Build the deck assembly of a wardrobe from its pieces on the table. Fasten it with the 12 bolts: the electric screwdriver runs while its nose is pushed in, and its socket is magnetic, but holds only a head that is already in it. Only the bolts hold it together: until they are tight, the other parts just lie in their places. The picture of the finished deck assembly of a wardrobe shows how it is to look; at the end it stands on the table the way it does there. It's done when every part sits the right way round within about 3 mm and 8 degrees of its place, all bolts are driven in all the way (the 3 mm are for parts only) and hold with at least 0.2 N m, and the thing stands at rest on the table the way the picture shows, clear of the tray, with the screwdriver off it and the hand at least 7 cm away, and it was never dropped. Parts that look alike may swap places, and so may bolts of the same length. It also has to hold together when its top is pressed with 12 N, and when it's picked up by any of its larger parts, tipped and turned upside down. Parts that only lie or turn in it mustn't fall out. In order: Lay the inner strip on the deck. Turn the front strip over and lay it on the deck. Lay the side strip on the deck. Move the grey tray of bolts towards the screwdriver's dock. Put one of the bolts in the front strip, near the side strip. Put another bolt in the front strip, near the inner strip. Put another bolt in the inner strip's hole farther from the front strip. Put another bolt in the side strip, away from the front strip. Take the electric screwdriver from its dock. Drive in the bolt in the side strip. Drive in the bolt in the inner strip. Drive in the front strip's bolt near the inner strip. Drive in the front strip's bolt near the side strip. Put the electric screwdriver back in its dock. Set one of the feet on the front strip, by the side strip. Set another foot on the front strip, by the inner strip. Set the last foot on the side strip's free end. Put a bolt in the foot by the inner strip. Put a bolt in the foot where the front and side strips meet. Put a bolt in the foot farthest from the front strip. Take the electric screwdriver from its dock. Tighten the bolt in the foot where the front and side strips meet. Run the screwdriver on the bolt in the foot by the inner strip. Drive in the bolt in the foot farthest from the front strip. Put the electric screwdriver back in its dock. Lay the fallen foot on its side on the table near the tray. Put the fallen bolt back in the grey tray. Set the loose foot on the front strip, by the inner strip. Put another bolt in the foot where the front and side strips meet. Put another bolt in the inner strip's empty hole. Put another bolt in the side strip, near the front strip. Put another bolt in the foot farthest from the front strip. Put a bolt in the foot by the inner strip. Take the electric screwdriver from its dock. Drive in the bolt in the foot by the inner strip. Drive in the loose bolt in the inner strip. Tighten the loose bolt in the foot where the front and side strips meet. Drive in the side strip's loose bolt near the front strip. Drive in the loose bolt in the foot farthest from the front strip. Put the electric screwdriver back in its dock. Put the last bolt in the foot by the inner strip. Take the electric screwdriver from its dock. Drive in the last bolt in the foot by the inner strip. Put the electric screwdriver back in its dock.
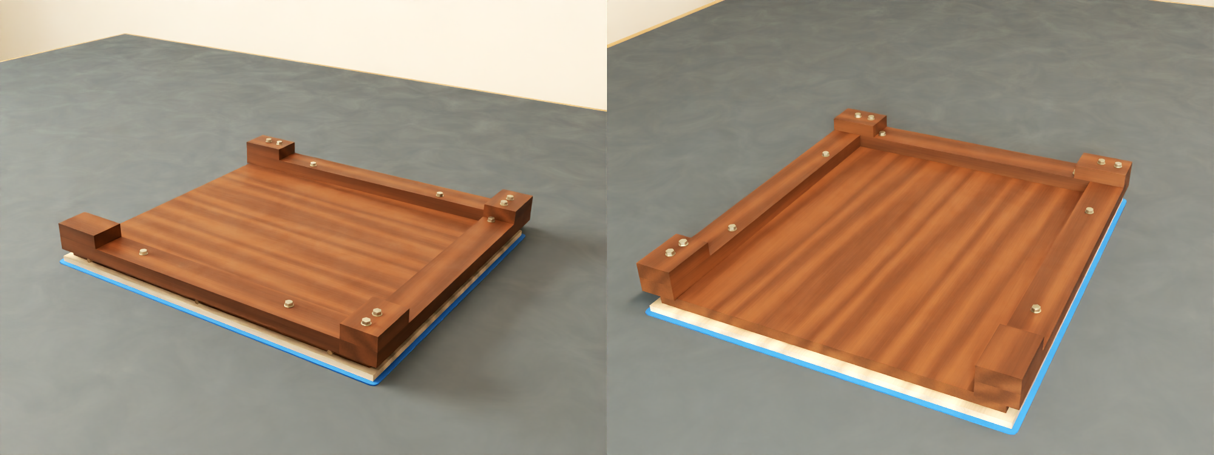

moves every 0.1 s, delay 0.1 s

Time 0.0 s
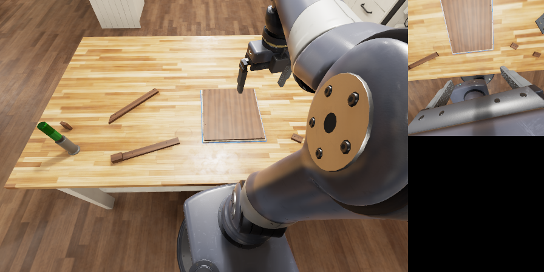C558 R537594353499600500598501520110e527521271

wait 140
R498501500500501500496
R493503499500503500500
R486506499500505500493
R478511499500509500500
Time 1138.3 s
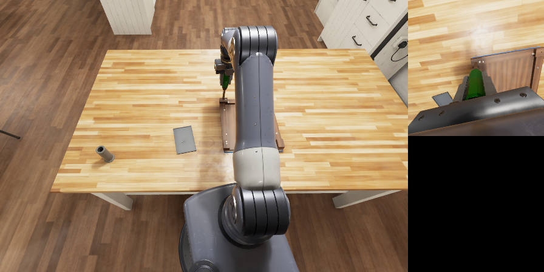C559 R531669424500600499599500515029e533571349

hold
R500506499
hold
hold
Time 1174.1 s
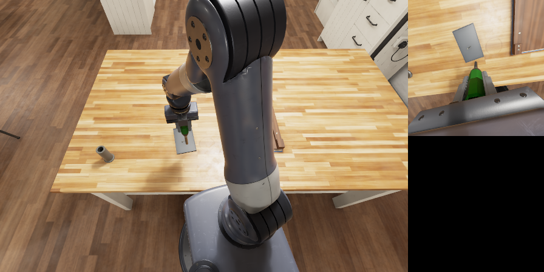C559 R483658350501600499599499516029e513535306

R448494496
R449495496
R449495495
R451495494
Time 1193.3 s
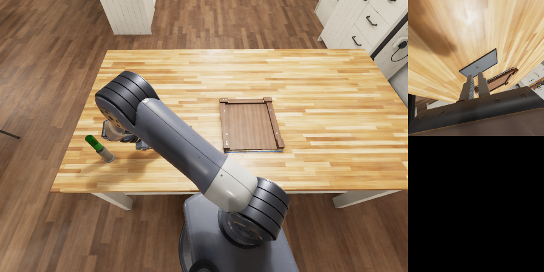C559 R461689356561574529483477596012e467575313

R524522503490477482500
R518516503493483487500
R512510501495489492500
R506503500498495496500
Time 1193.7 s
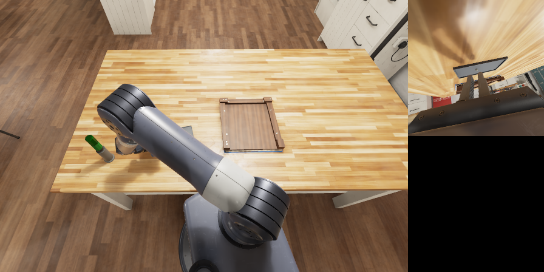C559 R471698358567562540450499586012e463586315

hold
R500500499500500500500
hold
hold
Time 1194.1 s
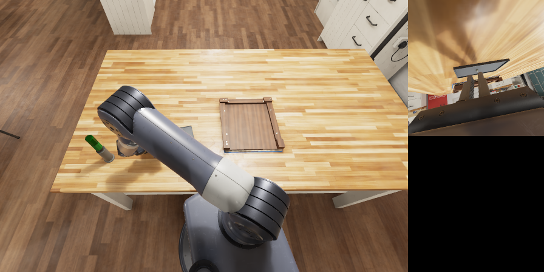C559 R471699358567562541448500586012e462586315

R501499500
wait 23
R504500501
R508500503500501500500
R513502507
R517504510500501500500
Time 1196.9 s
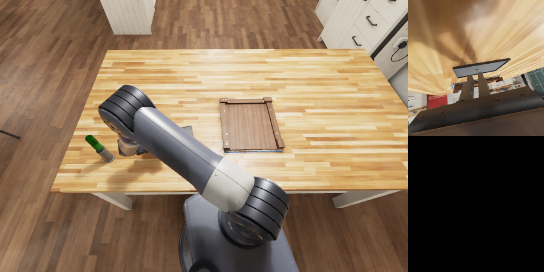C559 R472699358568562540449500586012e463586316

R518506510500501500500
R515507508
R509507505
R505506502
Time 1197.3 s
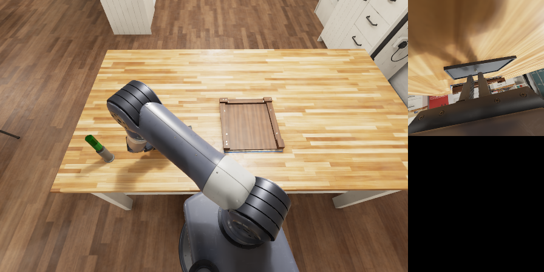C559 R479702363568562539450500587012e465588320

R502505501
R501504500
R501502500
hold
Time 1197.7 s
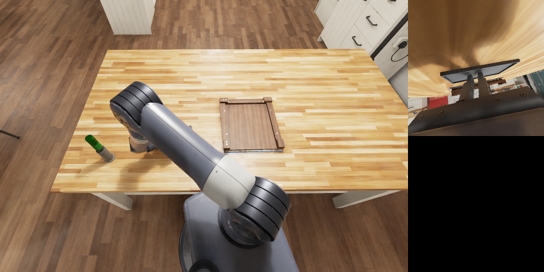C559 R480704363568561539450500587012e465590321

R502500499500500500488
hold
hold
R501500500
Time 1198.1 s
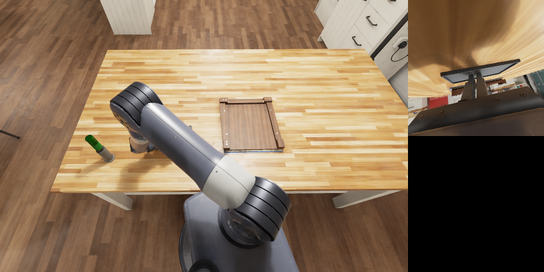C559 R480704364569561539450500587006e465590321

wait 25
R501497499
R501494499500501501500
R504489502502503502500
R509485505504505503500
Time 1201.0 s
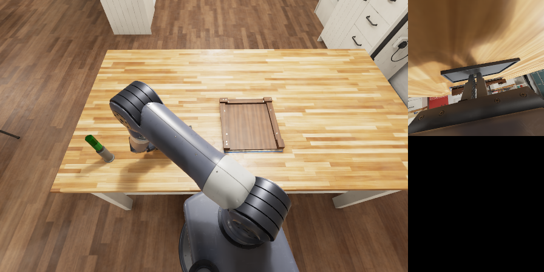C559 R480703363568562539451499587006e466587322

R518482508507509505500
R527480512510514508500
R534480515513519510500
R538480517515522511500
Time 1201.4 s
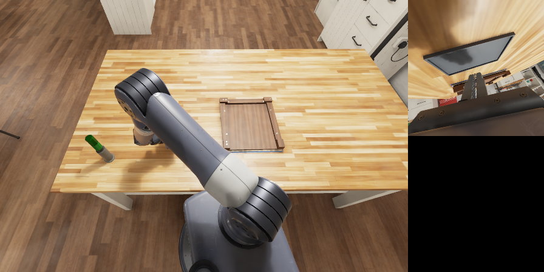C559 R487696367569563536464487592006e472581325

R541484520516523513500
R543489522517524513500
R544495523518525513500
R542499522518525513500
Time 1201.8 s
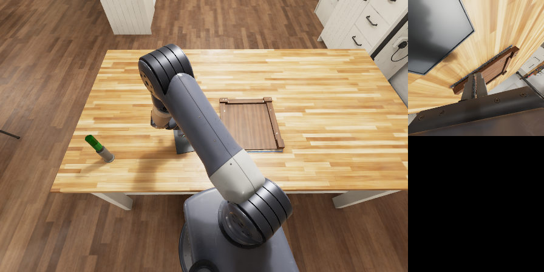C559 R507689377567569527507458590006e490571335

R543500523518525514500
R544499524518524514500
R545498524518524514500
R545498525518525514500
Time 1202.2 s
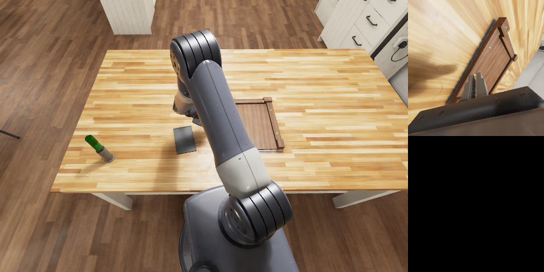C559 R523689386562575522544443570006e502569340

R543500524518525513500
R543501523518525513500
R543500522518525514500
R543498523519525514500
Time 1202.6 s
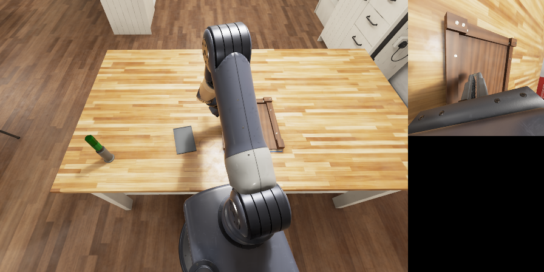C559 R542690397555581521576442530006e519568345

R543499523518524513500
R544499523518524513500
R545500523518525514500
R544500523518525514500
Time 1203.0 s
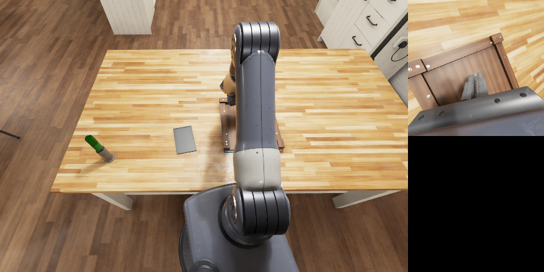C559 R564690409545586526589461477006e539569348

R543499524518525513500
R541498524518524513500
R537500521516521512500
R531503516513517509500
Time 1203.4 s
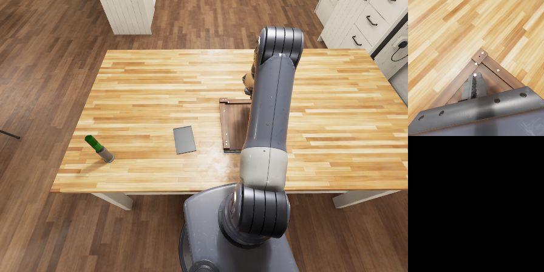C559 R580690419539586532580486441006e549572349

R522504511509512506500
R513505507506507504500
R505505502503504502500
R501504499
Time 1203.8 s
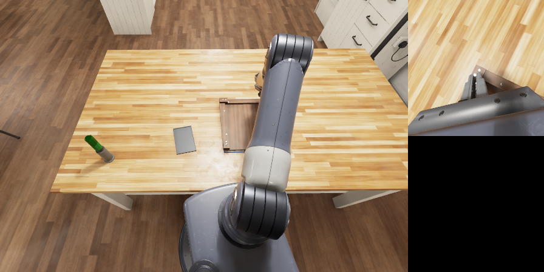C559 R591692425536585537567504426006e556577350

hold
hold
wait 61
R500500499
R499500499
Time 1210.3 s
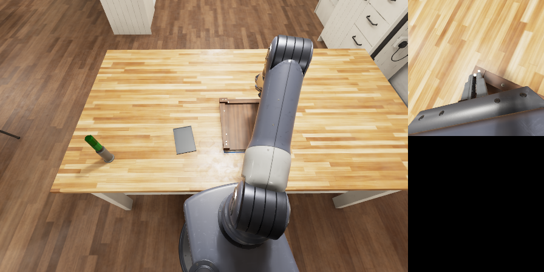C559 R591693424536585537566504425006e556578350

R499500499500499500500
R499500499
R500501499
hold
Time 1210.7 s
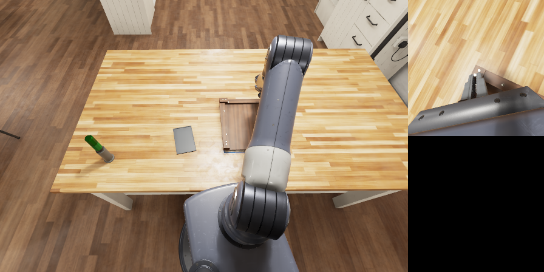C559 R590693424536585538567504426006e556578350

R500501499
hold
R499501500
R500501499
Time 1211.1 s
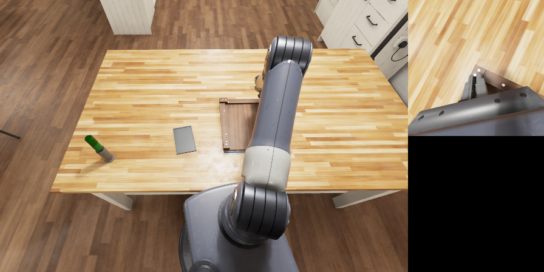C559 R590694424536585538567504426006e556579350

hold
hold
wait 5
R500500499
R500501499
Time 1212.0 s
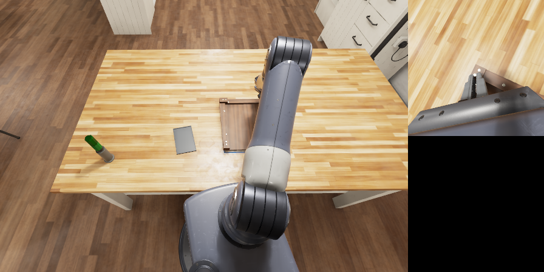C559 R590695424536585538567504426006e556579350

R500502499
hold
R500500499
R500500499500500500514
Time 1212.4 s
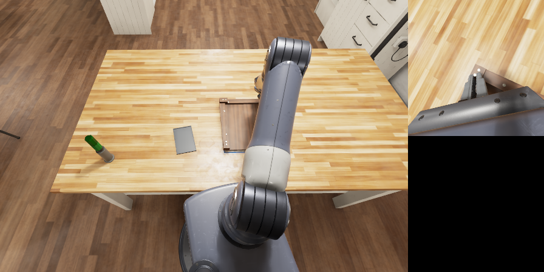C559 R590695424536585538567504426006e556579351

R500500499500500500505
hold
hold
hold
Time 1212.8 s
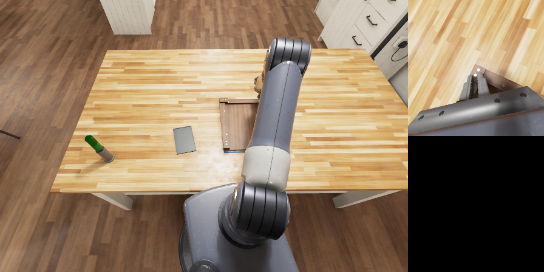C559 R590696424536585537567504426011e556580351

hold
hold
hold
hold
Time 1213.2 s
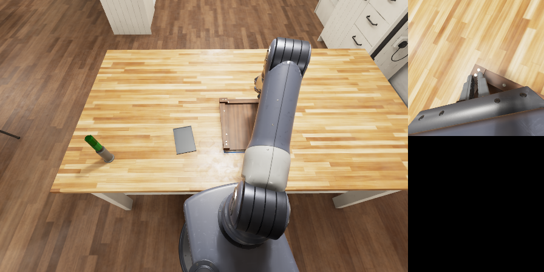C559 R590696424536585537567504426011e556580351

hold
hold
hold
hold
